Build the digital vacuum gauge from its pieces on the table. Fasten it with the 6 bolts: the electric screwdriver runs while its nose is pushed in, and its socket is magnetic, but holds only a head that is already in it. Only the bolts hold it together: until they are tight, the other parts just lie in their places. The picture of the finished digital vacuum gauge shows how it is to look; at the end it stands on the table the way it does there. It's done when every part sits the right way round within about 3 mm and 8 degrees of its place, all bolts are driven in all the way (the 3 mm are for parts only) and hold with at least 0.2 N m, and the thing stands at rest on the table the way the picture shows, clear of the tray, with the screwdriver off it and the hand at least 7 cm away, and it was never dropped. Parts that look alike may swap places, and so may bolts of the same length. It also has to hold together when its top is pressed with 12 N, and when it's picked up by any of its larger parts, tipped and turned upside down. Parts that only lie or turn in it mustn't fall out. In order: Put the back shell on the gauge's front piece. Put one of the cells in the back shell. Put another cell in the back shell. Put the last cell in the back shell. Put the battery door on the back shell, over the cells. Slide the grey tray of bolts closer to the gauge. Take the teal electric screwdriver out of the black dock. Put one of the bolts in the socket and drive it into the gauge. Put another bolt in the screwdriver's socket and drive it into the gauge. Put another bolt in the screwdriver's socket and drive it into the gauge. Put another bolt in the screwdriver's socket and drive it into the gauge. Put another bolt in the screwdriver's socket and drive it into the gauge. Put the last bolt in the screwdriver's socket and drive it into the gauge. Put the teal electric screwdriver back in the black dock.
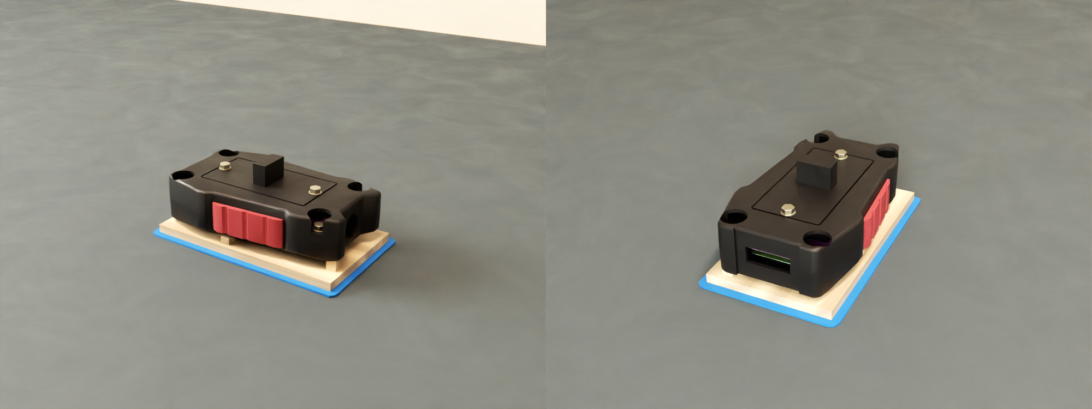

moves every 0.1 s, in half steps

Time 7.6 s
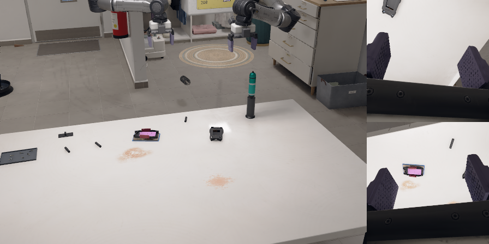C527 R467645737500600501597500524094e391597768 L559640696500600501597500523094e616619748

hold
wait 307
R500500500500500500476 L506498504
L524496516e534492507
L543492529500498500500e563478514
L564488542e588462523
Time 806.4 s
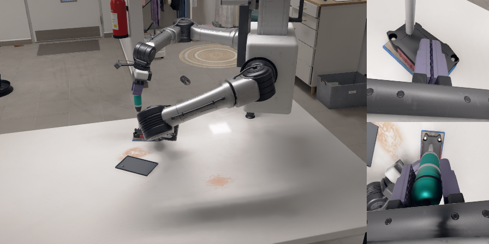C527 R441676665474596494479500598032e493628739 L453719663446533577582500557001e470658560

R499502503
hold
hold
hold
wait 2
Re500558500
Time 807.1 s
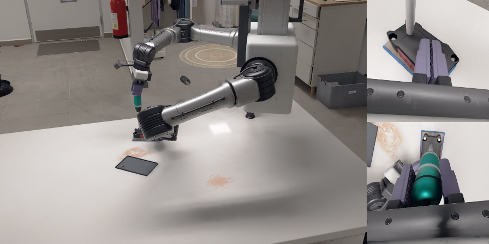C527 R441676666474596494479500598031e493629739 L453719663446533577582500557002e470658560

hold
hold
L504508498
hold
hold
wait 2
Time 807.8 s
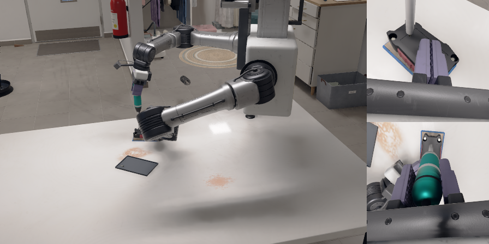C527 R441676666474596494479501598032e493636739 L453719663446532577582500557001e469658559

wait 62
R500500500
R500504500
R502510499
R503512501
R502512499
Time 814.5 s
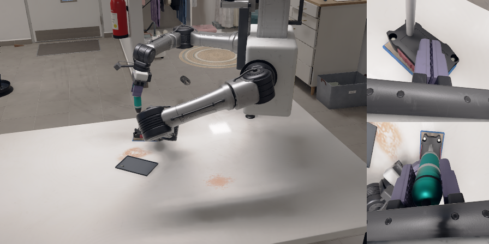C527 R441678666474596494479500598032e493637739 L453719663446533577582500557002e470658559

R500514500
R502510499
hold
R502510499
hold
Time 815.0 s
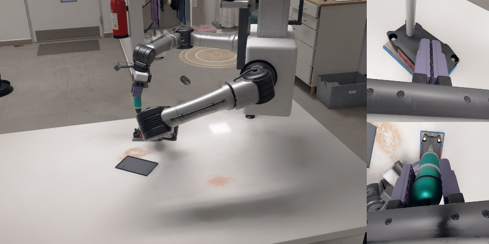C527 R441678666474596494479500598032e493637739 L453719663446532577582500557002e470659559

hold
hold
R502510499
hold
hold
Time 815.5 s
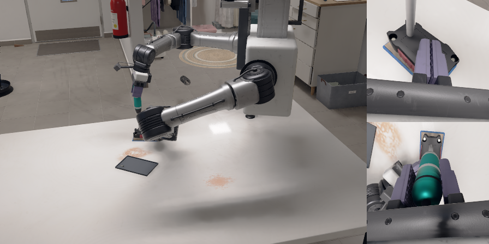C527 R441679666474596494479500598032e493637739 L453719663446532577582500557002e470659559

R502510499
hold
hold
hold
Re501546497
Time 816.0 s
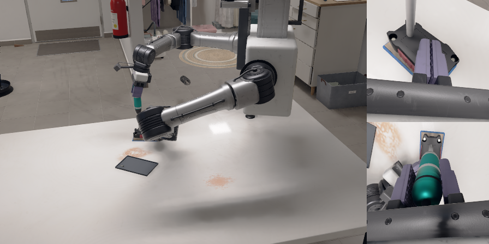C527 R441679666474596494479500598032e493637739 L453719663446533577582500557002e470659559

R502510499
hold
hold
hold
hold
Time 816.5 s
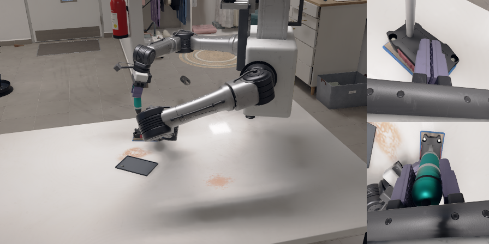C527 R441679666474596494479500598032e493643739 L453719663446533577582500557002e469659559

R503510501
hold
hold
R502510499
R502512499
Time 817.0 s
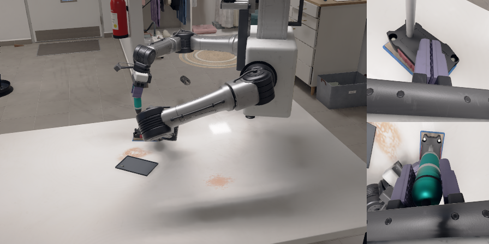C527 R441679666474596494479500598032e494643739 L453719663446533577582500557002e469659559

hold
hold
hold
hold
hold
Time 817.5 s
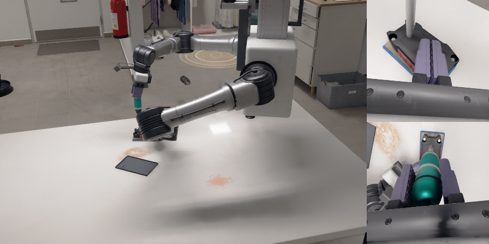C527 R441679666474596494479500598032e493643739 L453719663446533577582500557002e469659559

R502512499
hold
hold
hold
hold
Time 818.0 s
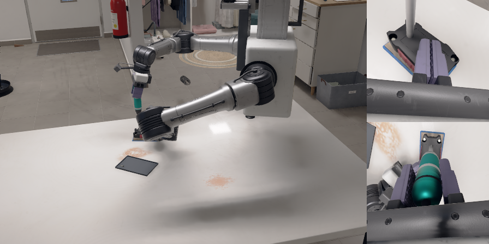C527 R441680666474596494479500598032e493643739 L453719663446533577582500557002e469659559

hold
hold
hold
hold
hold
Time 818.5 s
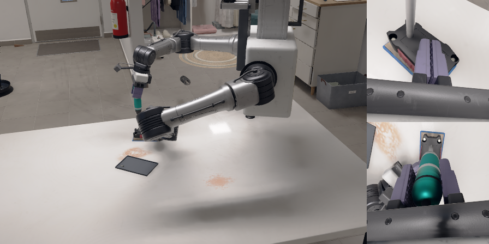C527 R441680666474596494479500598032e493643739 L453719663446533577582500557002e469659559

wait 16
R503508501
R503500501
R503496501
R503494501
R501490502
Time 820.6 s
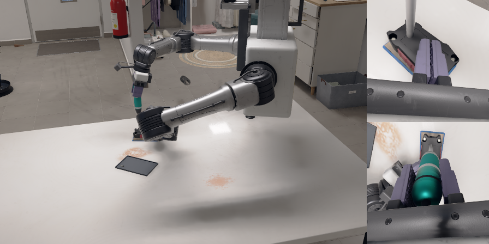C527 R441679666474596494479501598032e494643739 L454719663446532577582500557001e469659559

R500484500
R502468499
R502460499 L499508498499500498508
R500444500 L496500491497498497500
R497426503 L490486476493494494500
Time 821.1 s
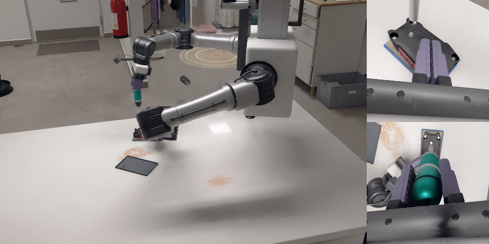C527 R442668666474596494479501598032e493638739 L453719662445534576581500558002e469658559

R494424502 L481482462483480486500e486434504
R496442500 L472488451471460473500
R498462501 L471500447462446462500e480404548
L479510446462438453500e485426546
R500494500e500496500 L486510447467436449500
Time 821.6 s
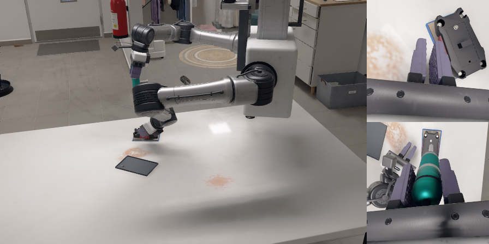C527 R441657666474596494479500598032e493631738 L447718649438569537550498587009e465639565

L490510448472434447500e496458530
R499496498e501492502 L488504453479434448500
L490512456488434448500
L493508459495436450500
L494502461501436452500
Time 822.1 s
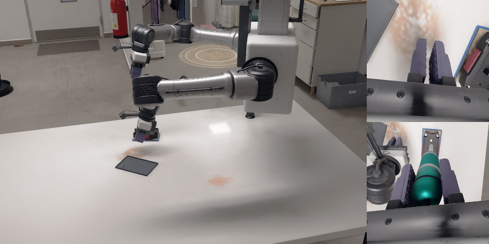C527 R441657666474596494479501598032e493631738 L444719637469595498491499600009e465633568

L492502462507436456500
L492502466512436458500
L493502468516436462500
L492502471518436466500
L488502472520436472500e512522451
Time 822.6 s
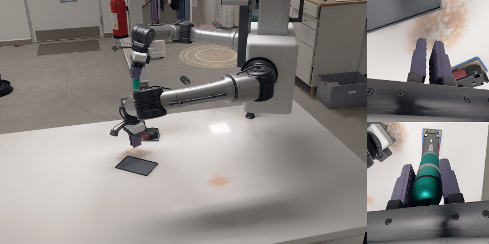C527 R441657666474596494479501598032e493631738 L442720628505600505436500577009e467639557

Re500500500 L484502474523436477500
L484500474524436481500
L482498473524436485500
L483504470521436489500
L480500469521436493500
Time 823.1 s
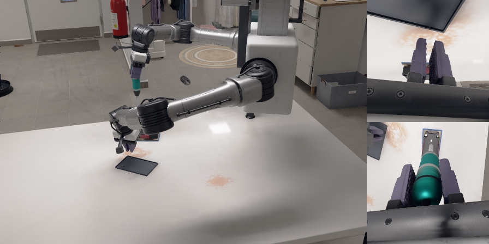C527 R441657666474596494479501598032e493631738 L437720620508595531404500527009e472643543

L477502467520436496500
L476502465517436499500
L477506462513438501500e522494455
L476512460510438502500
L478516464507446501500
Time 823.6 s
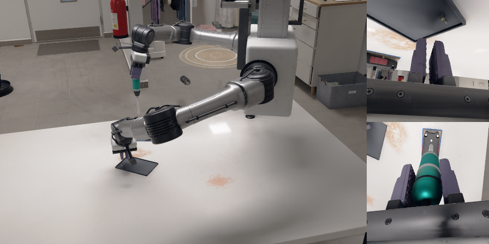C527 R441657666474596494479501598032e493632738 L431722610486590542405499469009e479644530

L483522475503464501500
L490526487500480500500
L495514498500492500500
hold
L499500498
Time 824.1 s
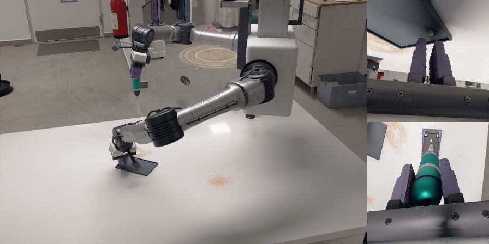C527 R441657666474596494479501598032e493632737 L429726607481590540410500457009e480646529

hold
hold
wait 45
L500502500
L500508500500498500500
L501516502500496500500
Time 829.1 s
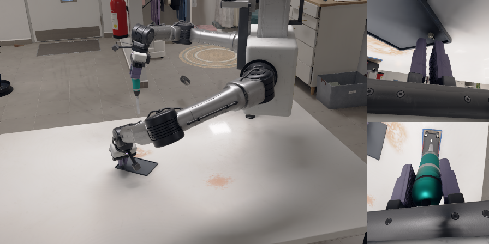C527 R441657666474596494479501598032e493632737 L429727607480590540410500456009e480646529

L499516503
L499510503
L498506501
L500506500
L500504500
